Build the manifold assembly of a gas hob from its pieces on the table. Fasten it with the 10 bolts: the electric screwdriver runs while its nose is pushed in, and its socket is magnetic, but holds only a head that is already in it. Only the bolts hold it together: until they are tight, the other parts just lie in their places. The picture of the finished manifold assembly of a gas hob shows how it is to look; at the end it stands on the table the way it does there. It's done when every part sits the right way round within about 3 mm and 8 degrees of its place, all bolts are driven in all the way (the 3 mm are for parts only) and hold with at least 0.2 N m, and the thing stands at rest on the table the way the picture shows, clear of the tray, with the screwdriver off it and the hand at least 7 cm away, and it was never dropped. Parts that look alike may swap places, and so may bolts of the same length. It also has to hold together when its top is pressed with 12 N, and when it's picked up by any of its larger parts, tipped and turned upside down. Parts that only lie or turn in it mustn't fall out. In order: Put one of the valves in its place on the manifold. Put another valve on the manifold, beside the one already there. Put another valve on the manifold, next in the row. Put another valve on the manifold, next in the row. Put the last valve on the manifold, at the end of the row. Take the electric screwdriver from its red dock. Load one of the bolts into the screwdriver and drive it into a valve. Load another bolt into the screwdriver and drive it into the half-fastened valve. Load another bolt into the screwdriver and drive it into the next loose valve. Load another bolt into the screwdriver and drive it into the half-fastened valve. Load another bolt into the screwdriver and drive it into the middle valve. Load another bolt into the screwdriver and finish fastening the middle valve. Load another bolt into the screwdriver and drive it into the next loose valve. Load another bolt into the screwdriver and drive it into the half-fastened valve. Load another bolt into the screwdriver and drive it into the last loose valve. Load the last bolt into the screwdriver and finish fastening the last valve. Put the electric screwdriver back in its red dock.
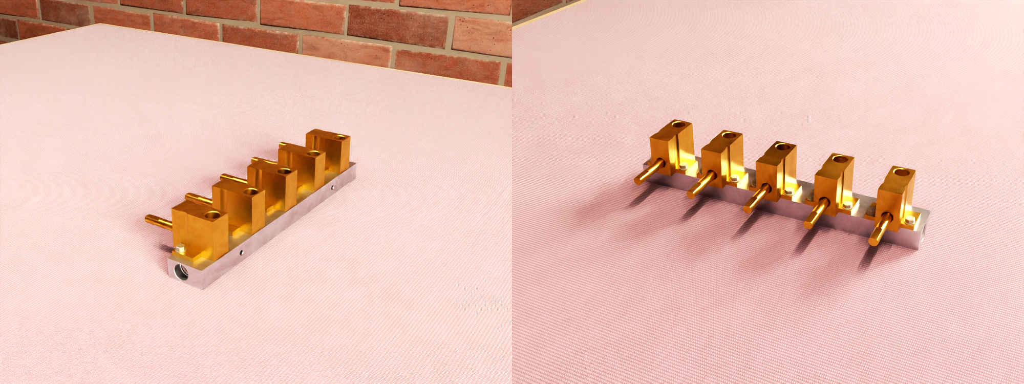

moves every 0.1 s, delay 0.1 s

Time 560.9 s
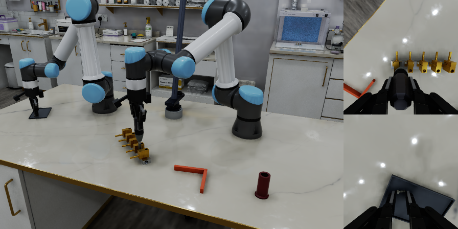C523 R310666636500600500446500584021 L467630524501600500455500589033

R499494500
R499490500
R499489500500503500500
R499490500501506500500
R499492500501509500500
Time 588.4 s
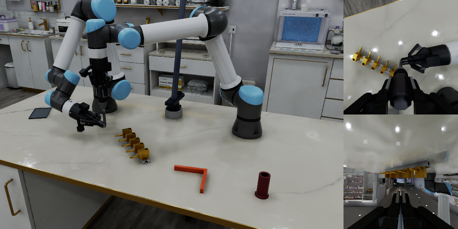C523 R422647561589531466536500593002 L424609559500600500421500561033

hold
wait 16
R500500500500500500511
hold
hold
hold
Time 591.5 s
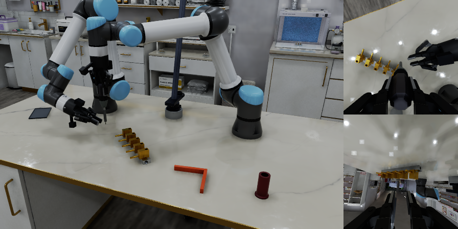C523 R415645566588542478519512597028 L427606556500600500423500564033

R498500503494487511504 L518501473500505500500
R497499503494487512500 L521502473500506500500
R496499503494487512504 L523503476500507500500
R494498503494487511500 L524503476500506500500
R493497502495487511505 L524502476499506500500
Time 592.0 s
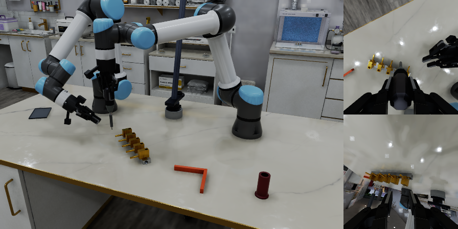C523 R414645567581559493491525596034 L438607542499600500431499572033

R493497501495488512500 L525502477500507499500
R493496500494488512504 L525502477500507499500
R492494500494487512500 L526502477500506500500
R491493499495487512504 L527503478499507500500
R491493498495488512500 L528503479499507499500
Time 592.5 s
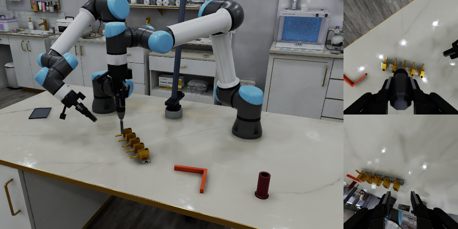C523 R409642568567575503462530588047 L452609529499600500440499580033

R491492497494487512505 L529504478500507499500
R490491496494487512500 L529504479500507500500
R489490495495488512504 L527506482500506500500
R489488496495488512500 L524508486500506500500
R489487496495488512505 L519511490500505499500
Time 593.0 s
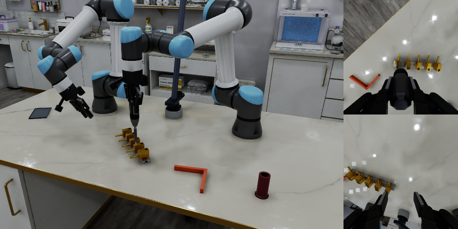C523 R404637566547588508437527573054 L467612519499600500451499587033

R489485495495488513500 L513512493499503499500
R489484495495488513504 L507513496
R488481495495488513500 L503514498500501500500
R488479494495488513505 L500512499
R488477493495488513500 L499511500
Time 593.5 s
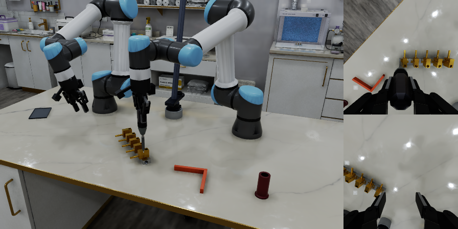C523 R397628563523597507417516554067 L472620516500600500456500590033

R490477492495489513504 L499508501
R492479492495491511500 L500506501
R493482493496493509500 L500504500
R495488496498495506500 L500503500
R497493498499497504500
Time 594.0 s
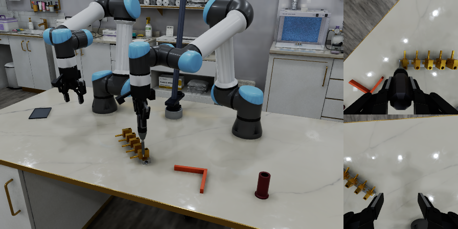C523 R392617559502600501407502537070 L472624516500600500456500590033

hold
hold
hold
R500500499
hold
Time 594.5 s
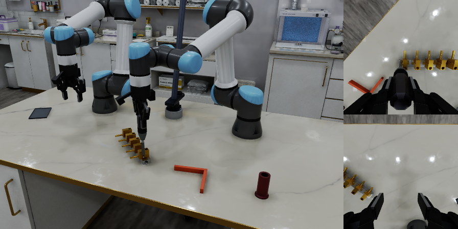C523 R392616559500600500407500536070 L472624516500600500456500590033

hold
hold
hold
hold
hold
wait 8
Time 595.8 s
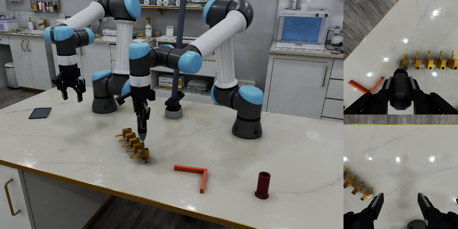C523 R392616559500600500407500536070 L472624516500600500456500590033

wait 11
L499500500
L499501501
L499502501
L499502501
L499503500
L499502500
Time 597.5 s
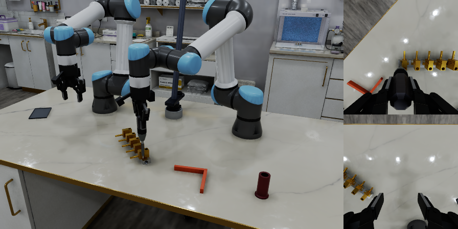C523 R392616559500600500407500536070 L471626516500600500456500590033

L500502500
L501501500
L501501500
hold
hold
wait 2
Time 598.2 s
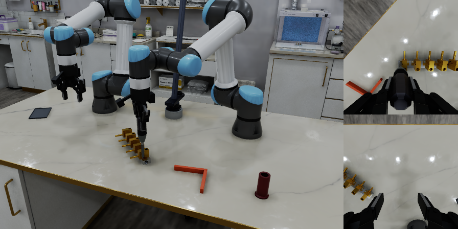C523 R392616559500600500407500536070 L471627516500600500456500590033

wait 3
L500500500
L500501500
L500502500
L500503500
L500503500
L500503500
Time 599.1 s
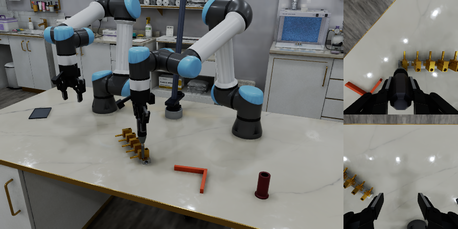C523 R392616559500600500407500536070 L471628516500600500456500590033

hold
L500503500
hold
hold
L500503501
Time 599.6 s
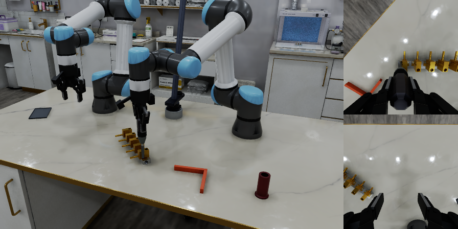C523 R392616559500600500407500536070 L471629516500600500456500590033

hold
hold
hold
L501503500
hold
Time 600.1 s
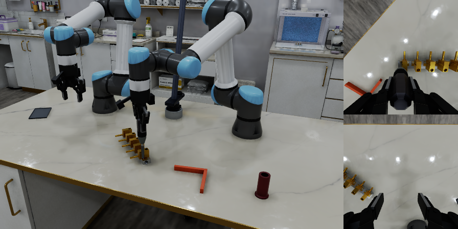C523 R392616559500600500407500536070 L471629516500600500456500590033

L500504500
hold
L499504500
L500504500
L500504500
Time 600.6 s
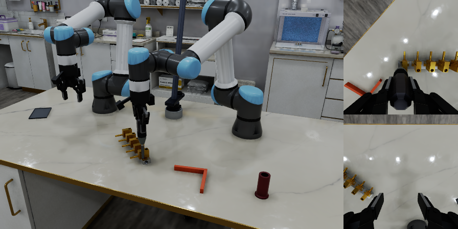C523 R392616559500600500407500536070 L471629516500600500456500590033

L500504500
hold
hold
hold
L500504500
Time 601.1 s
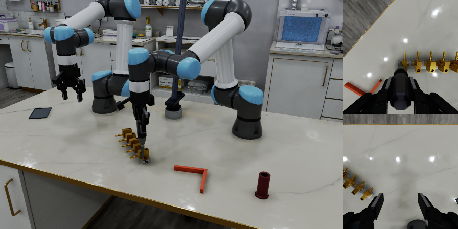C523 R392616559500600500407500536070 L471630516500600500456500590033

L500504501
hold
hold
hold
hold
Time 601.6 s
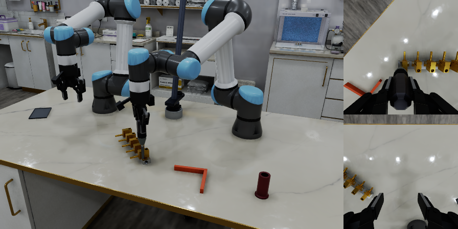C523 R392616559500600500407500536070 L471630516500600500456500590033

hold
hold
hold
hold
hold
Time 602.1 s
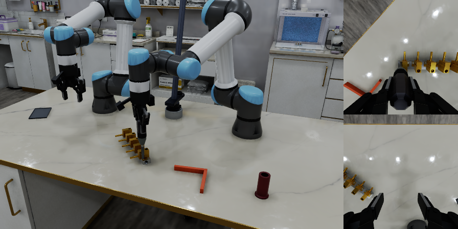C523 R392616559500600500407500536070 L471630516500600500455500590033

hold
hold
hold
hold
hold
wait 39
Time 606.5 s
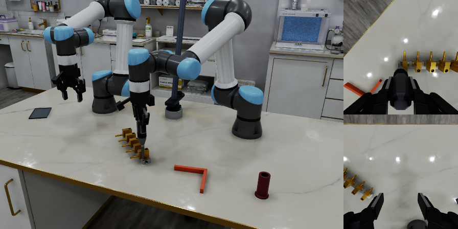C523 R392616559500600500407500536070 L471630516500600500456500590033

hold
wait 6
L500501501
L500500501
L500498500
L500495500
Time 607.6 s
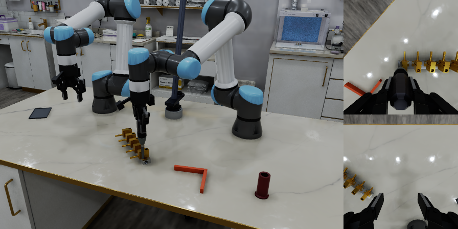C523 R392616559500600500407500536070 L471629517500600500456500590033

L500490500
L500482499
L501476496
L505472492500499500500
L510471488500497500500
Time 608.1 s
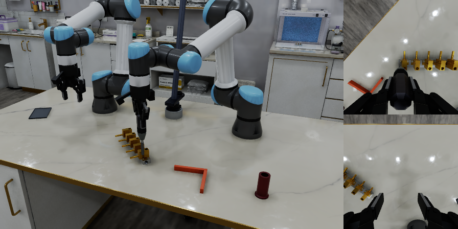C523 R392616559500600500407500536070 L472621515500600500455500590033

L516474482500495500500
L523479475500493500500
L528486471500492500500
L533491467500491499500
L537493466500490499500
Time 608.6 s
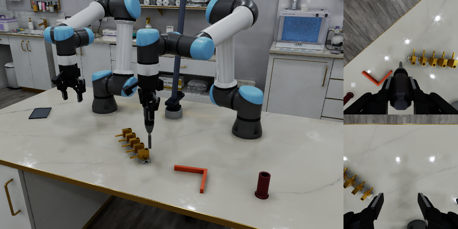C523 R392616559500600500407500536070 L483610503499600500445500584033

L538491468500490500500
L539491469500490500500
L541494470500489499500
L543495473500489499500
L545494475499490499500
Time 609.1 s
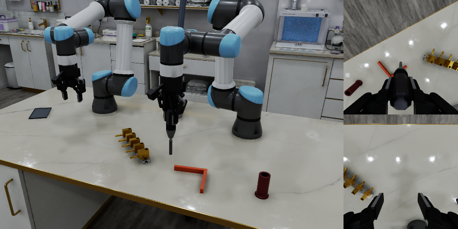C523 R392616559500600500407500536070 L505607485499600500430499571033

L545492477499490500500
L544491478500489500500
L546491480500489499500
L546493482500490499500
L547493484500489499500
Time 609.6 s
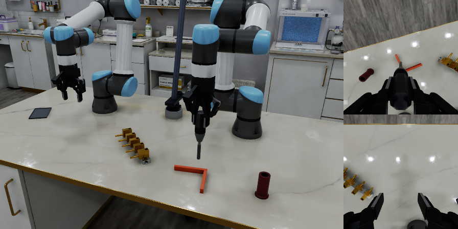C523 R392616559500600500407500536070 L530603473499600500417500556033

L546492485500489499500
L547492487500489499500
L550493489500489500500
L552493492500489500500
L551493495500489499500
